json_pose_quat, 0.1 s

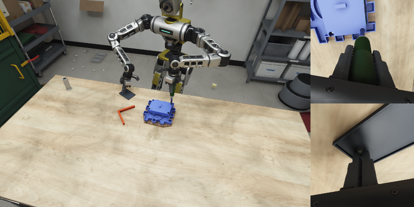R 475 -154 18, 30 -18 -94, 50 87 0, 3. L 419 259 199, 0 1 -100, -100 2 0, 30. Base. Camera 1228 693 983, -58 -41 -71, -58 82 0
{"right": {"position": [0.475, -0.154, 0.018], "rotation": [0.169, 0.254, 0.951, -0.047], "gripper": 0.003}, "left": {"position": [0.419, 0.259, 0.199], "rotation": [0.005, -0.701, 0.713, 0.005], "gripper": 0.030}, "base": [0.000, 0.000, 0.000]}

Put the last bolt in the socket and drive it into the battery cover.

{"right": {"gripper": 0.000}, "left": {"position": [0.419, 0.259, 0.195], "rotation": [0.004, -0.707, 0.707, 0.001], "gripper": 0.000}}
